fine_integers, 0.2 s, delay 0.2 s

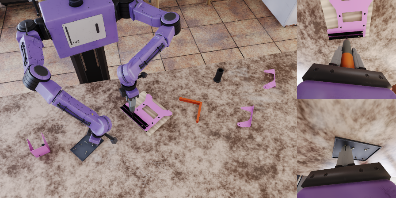R 540 -149 779, -21 -28 -94, 80 -60 0, 2. L 499 85 945, 1 0 -100, 100 10 1, 30. Base. Camera 1151 -114 1932, -52 23 -82, 41 91 0
53983,-14948,77912,26329,13210,-4738,159,49901,8482,94547,21082,23192,116,3001,0,0,0

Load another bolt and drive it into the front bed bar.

54051,-14949,77823,26330,13216,-4774,0,49896,8475,94759,20327,23860,143,2011,-1,0,-2
